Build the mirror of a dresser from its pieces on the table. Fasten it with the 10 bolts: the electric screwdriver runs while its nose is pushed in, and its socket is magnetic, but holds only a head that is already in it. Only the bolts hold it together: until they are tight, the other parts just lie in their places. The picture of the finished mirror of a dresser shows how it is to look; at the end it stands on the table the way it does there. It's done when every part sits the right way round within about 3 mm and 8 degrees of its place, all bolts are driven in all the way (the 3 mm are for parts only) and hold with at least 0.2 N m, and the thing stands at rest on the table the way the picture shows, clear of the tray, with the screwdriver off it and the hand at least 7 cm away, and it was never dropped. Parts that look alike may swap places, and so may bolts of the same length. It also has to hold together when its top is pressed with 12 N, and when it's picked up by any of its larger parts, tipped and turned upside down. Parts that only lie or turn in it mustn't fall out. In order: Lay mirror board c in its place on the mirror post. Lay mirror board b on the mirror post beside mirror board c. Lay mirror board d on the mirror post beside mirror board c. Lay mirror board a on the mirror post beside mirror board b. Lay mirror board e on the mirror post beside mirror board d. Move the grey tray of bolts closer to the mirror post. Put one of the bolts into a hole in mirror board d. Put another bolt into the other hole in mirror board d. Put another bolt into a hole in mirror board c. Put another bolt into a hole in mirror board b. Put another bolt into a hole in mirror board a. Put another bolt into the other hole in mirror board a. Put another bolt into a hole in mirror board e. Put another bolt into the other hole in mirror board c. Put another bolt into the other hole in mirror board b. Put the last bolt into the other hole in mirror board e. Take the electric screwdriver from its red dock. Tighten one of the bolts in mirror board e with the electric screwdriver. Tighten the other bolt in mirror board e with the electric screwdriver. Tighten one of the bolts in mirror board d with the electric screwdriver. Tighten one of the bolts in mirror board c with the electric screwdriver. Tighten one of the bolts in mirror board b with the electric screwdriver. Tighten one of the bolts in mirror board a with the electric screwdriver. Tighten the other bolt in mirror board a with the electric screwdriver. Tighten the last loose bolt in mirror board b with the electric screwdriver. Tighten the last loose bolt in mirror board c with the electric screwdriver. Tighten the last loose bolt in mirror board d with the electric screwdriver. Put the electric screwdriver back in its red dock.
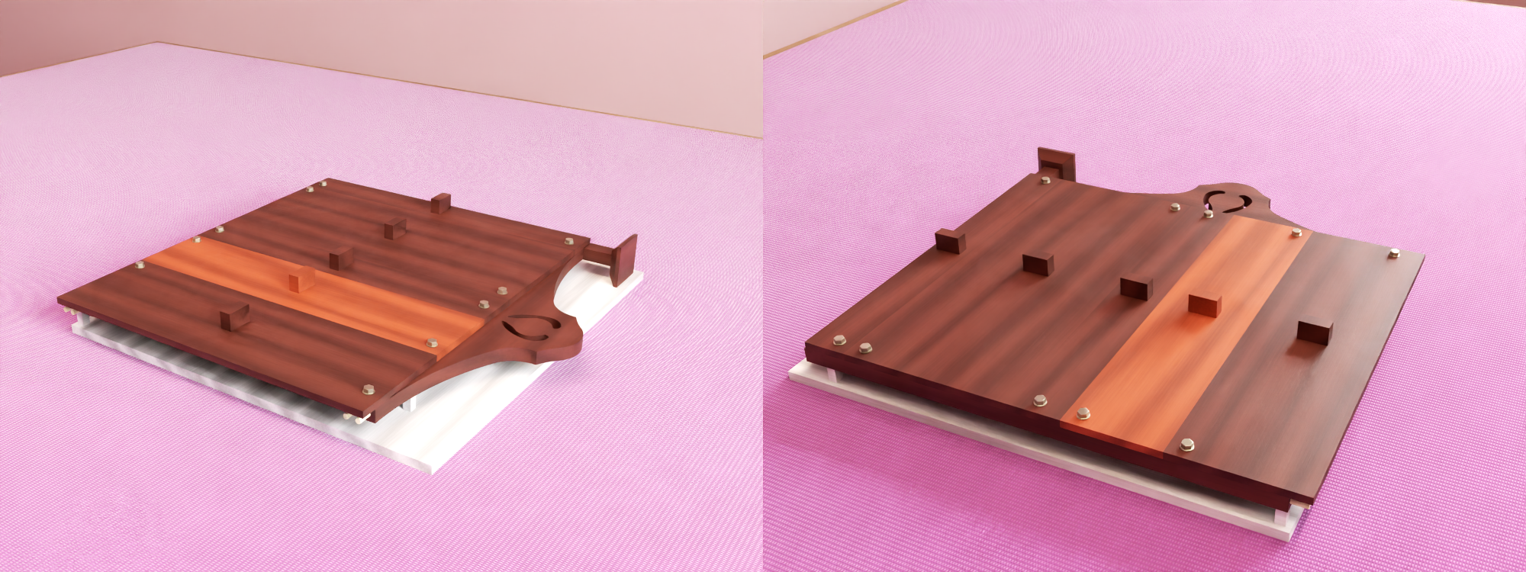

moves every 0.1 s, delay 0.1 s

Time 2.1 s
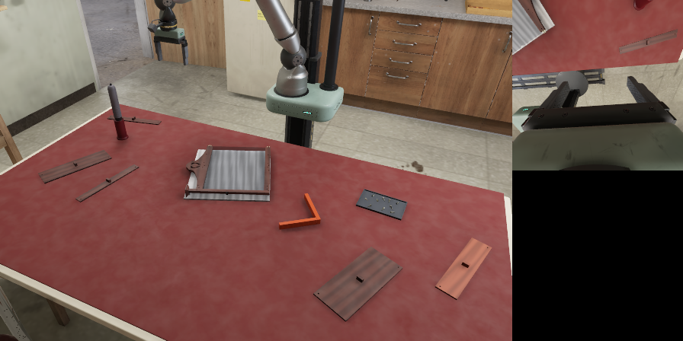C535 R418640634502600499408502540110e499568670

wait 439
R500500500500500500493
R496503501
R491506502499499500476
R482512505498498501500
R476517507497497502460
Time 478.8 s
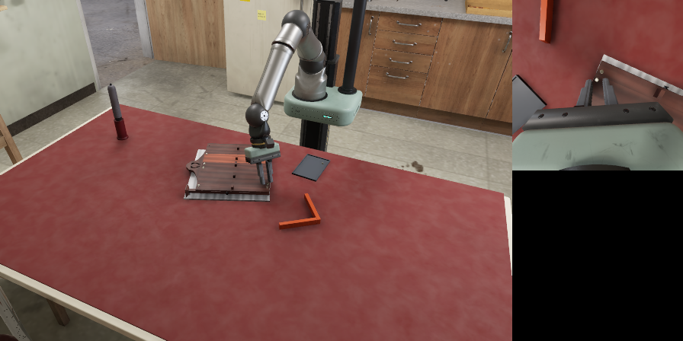C535 R510705522516594469411500455011e534595604

hold
R500498500
R500496500
R502492502500501501500
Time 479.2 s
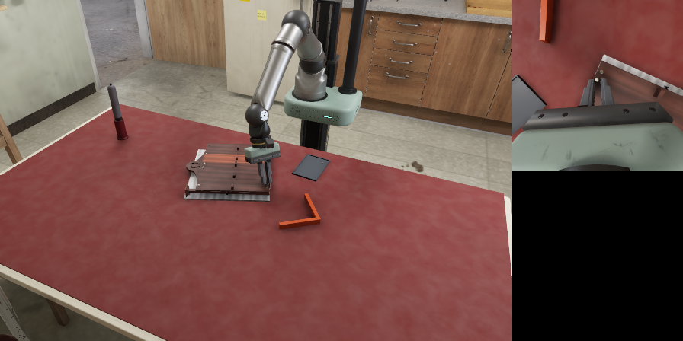C535 R509704522516594469411500455011e534595604

R506488504500503501503e513490504
R512486508501506501500
R516488513503510501505
R520489516504513501500
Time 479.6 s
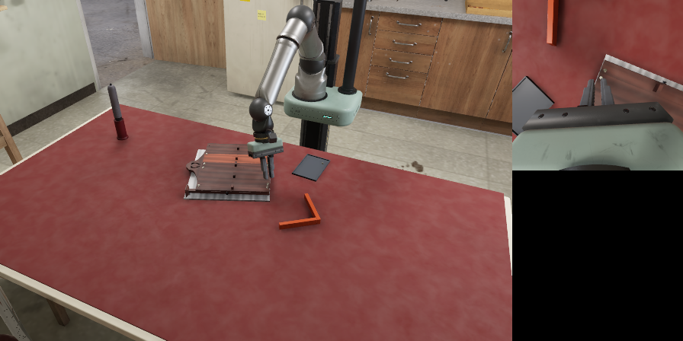C535 R512700524513594469409499459011e539591606

R525491518505515501507
R527494520505516501500
R527497521505516501500
R526500521505516500500
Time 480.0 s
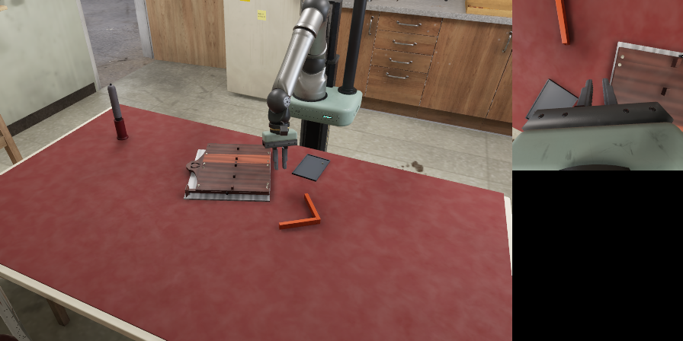C535 R523696531505596473402500481018e553583610

R526503520505516500503
R526504520505516500500
R527503520505516499500
R527503520505517499500
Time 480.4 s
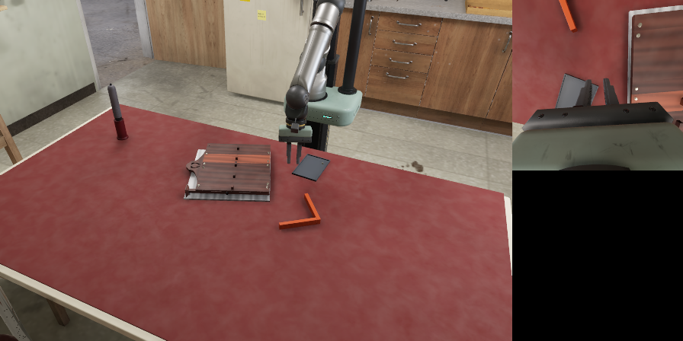C535 R535697540499598479400500506021e566580613

R528504520505517499500
R528505521505516498500e526500507
R527505520505516498506
R527506519505516498500
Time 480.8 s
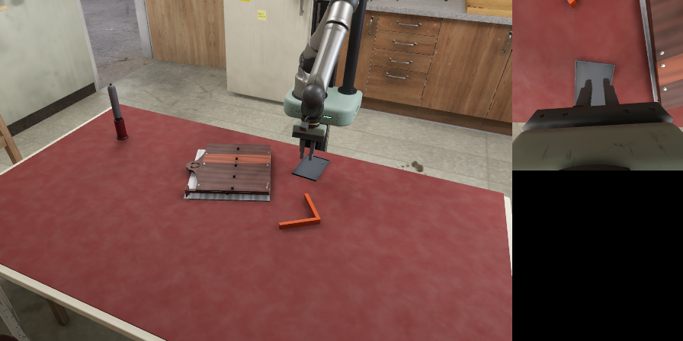C535 R547698549497599487405501531021e577579617

R527509520505516497497
R526512520504516497500
R525515519504515497500
R521515516503512498500
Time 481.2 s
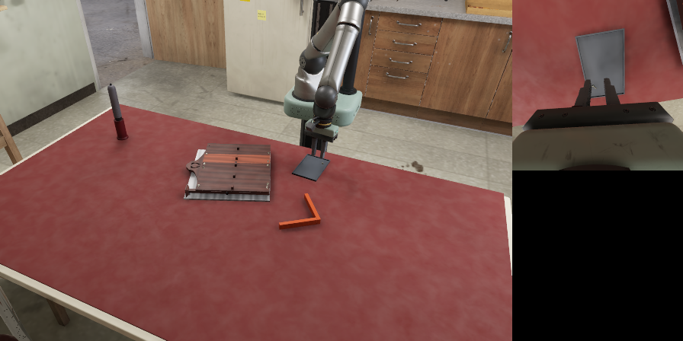C535 R559702557498600495416502554024e586579619

R515515511502509498500
R509511507501505498500
R503508503501502499500
R502504501
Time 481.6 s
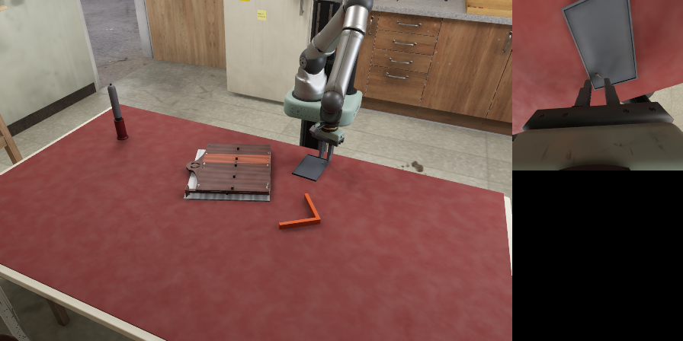C535 R566708562501600498425502566024e589581618

hold
R500500500
hold
hold
hold
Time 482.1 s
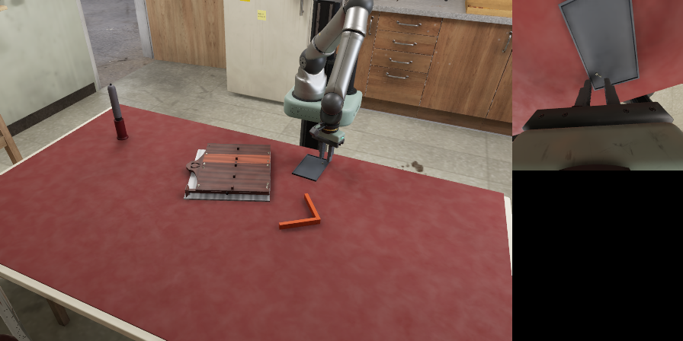C535 R566709562501600499425502566024e589582617

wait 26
R500500500500500500476
R500502500
R500503500
R500504500
R500504500
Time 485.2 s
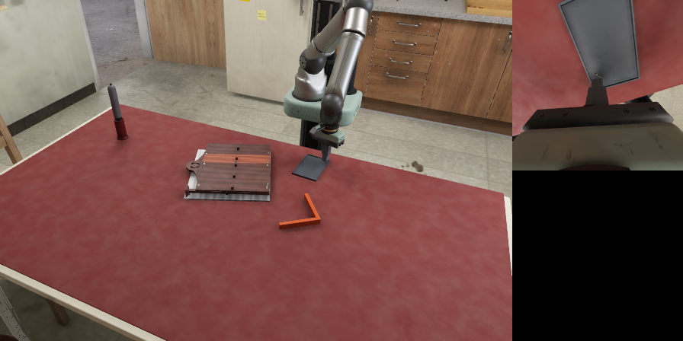C535 R566710562501600499425502566000e589582617

R500504500
hold
R499501499
R498500498
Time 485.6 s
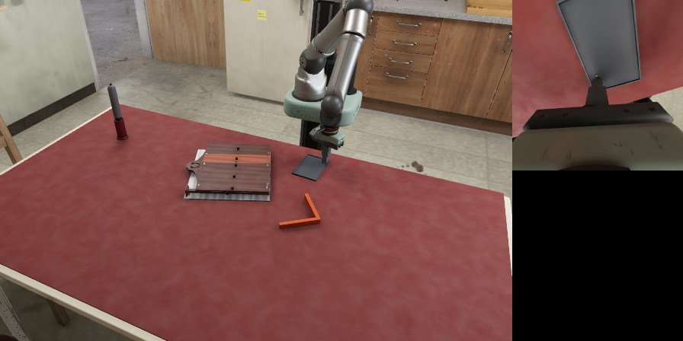C535 R566712562501600499425502566000e589583616

R498500497
R497500497
R497500497
R497500497
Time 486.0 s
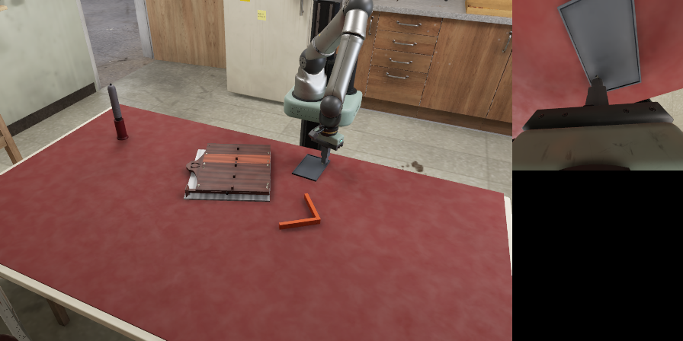C535 R565712561501600499425502566000e589583615

R497500496
R497500496
R497500496
R497501496
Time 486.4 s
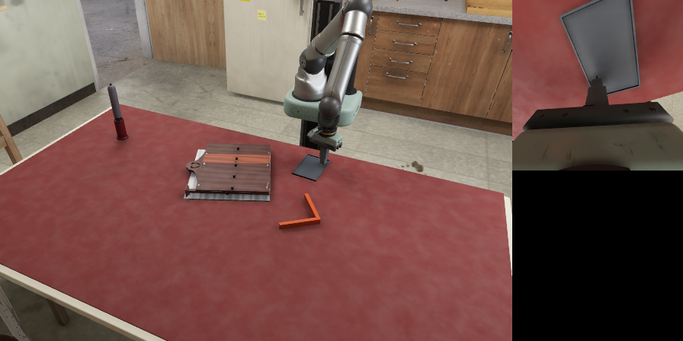C535 R564712560501600499425502566000e588584614

R497501496
R496500497
R496501497
R497501496
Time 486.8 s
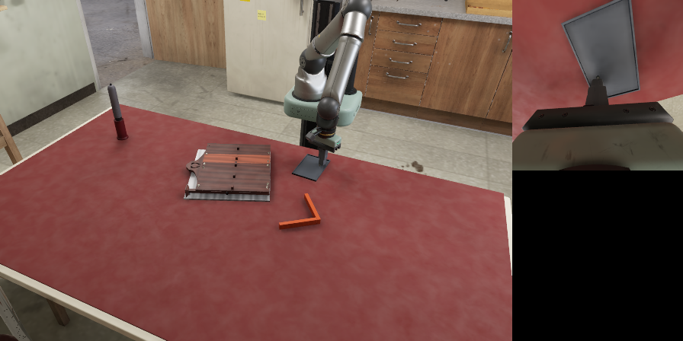C535 R562712558501600499425502566000e587585613

R497500496
R497500497
R497500497
R497500497
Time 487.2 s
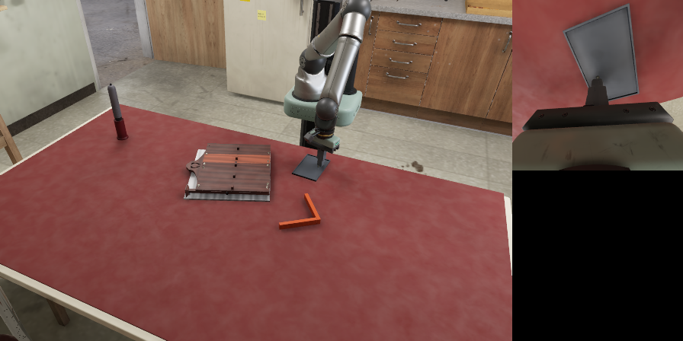C535 R561712557501600499425502566000e586585612

R496500497
R496500497e503503498
R497500497
R499498498500500501514
